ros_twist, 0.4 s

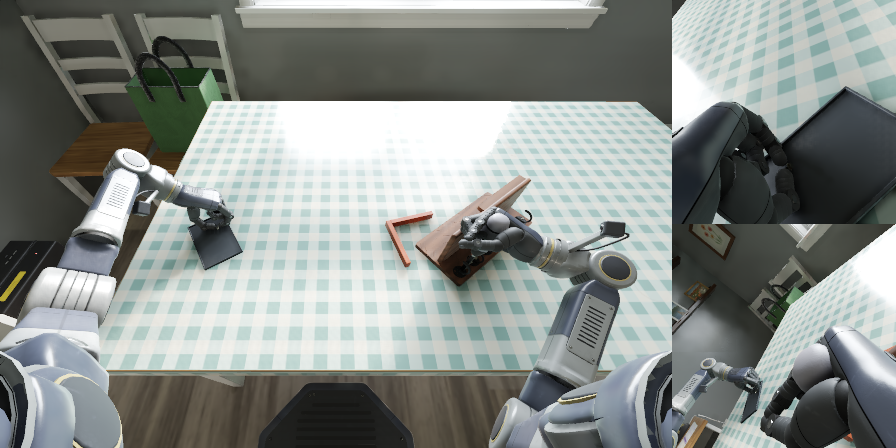R 405 -231 175, -16 99 -3, 99 16 0, 0, tips 16 21 124, 21 27 114, 7 39 74, -10 38 73, -21 37 72. L 542 312 -2, -15 -11 -98, -29 95 -6, 0, tips 18 -38 105, 19 -57 107, 7 -43 69, -10 -41 61, -21 -40 55. Base. Head 0 53. Camera 106 1 597, 60 0 -80, 0 -100 0

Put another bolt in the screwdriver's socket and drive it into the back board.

right_twist: {linear: {x: -0.001, y: 0.001, z: 0.011}, angular: {x: -0.05, y: -0.01, z: 0.00}}
right_gripper: {position: 0.000}
right_thumb: {thumb_x: 0.000, thumb_y: 0.000, thumb_z: 0.000}
right_index: {index_x: 0.000, index_y: 0.000, index_z: 0.000}
right_middle: {middle_x: 0.000, middle_y: -0.003, middle_z: -0.002}
right_ring: {ring_x: 0.000, ring_y: 0.000, ring_z: 0.000}
right_little: {little_x: 0.000, little_y: 0.000, little_z: 0.000}
left_twist: {linear: {x: 0.000, y: -0.001, z: 0.002}, angular: {x: 0.00, y: 0.00, z: 0.00}}
left_gripper: {position: 0.000}
left_thumb: {thumb_x: 0.000, thumb_y: -0.003, thumb_z: 0.000}
left_index: {index_x: 0.000, index_y: 0.004, index_z: 0.000}
left_middle: {middle_x: 0.000, middle_y: -0.003, middle_z: -0.002}
left_ring: {ring_x: 0.000, ring_y: -0.002, ring_z: 0.001}
left_little: {little_x: 0.000, little_y: 0.000, little_z: 0.000}
cmd_vel: {linear: {x: 0.000, y: 0.000}, angular: {z: 0.000}}
head: {pan: 0.00, tilt: 0.00}
